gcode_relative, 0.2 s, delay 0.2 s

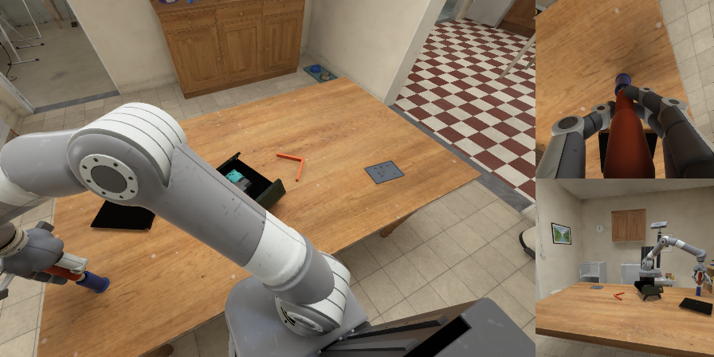R 398 534 153, 3 2 -100, 49 87 3, 18, tips 0 -22 175, 30 7 178, 0 19 177, -30 94 176. Base. Camera 8 125 774, 56 -26 -79, -42 -91 0

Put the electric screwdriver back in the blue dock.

G91 G1 X0.1 Y0.3 Z-2.6 A0.0 B0.0 C0.0 S3.0
